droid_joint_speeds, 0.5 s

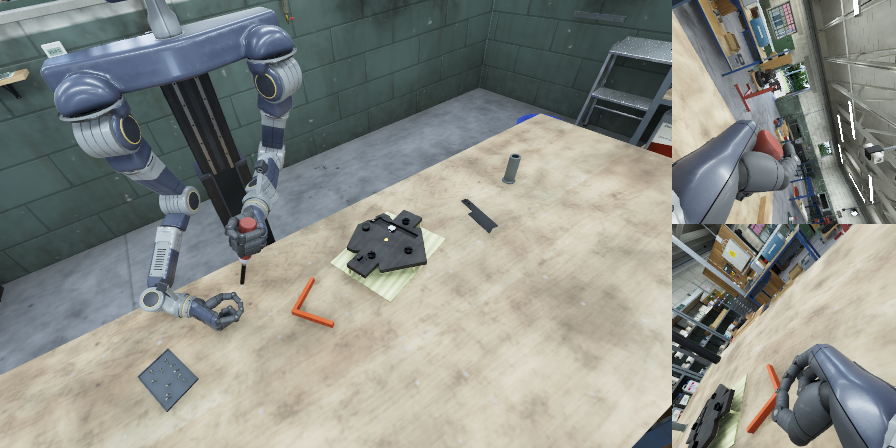R joints 28 -15 7 77 81 -81 -22, 336 -121 96, 2 99 -15, 98 -5 -21, 0, tips 19 38 106, 20 51 108, 7 45 63, -10 43 56, -22 42 51. L joints 31 -22 -61 111 53 -6 37, 418 -95 390, 37 -88 30, -93 -33 19, 0, tips 36 -63 103, 20 -34 73, 6 -33 73, -9 -29 69, -19 -28 67. Torso joints 684. Base. Camera 941 -76 829, -67 30 -68, 50 86 -12

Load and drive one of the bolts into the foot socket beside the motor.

[-0.01, -0.02, -0.02, 0.06, 0.00, 0.02, 0.05, 1.00, 0.000, 0.000, 0.000, 0.000, 0.000, 0.000, 0.000, 0.000, 0.000, 0.000, 0.000, 0.000, 0.000, 0.000, 0.000, 0.00, 0.00, 0.00, 0.00, 0.00, 0.00, 0.00, 0.99, 0.000, 0.000, 0.000, 0.000, 0.000, 0.000, 0.000, 0.000, 0.002, -0.001, -0.001, 0.002, 0.000, 0.000, 0.000, 0.000, 0.000, 0.000, 0.000]
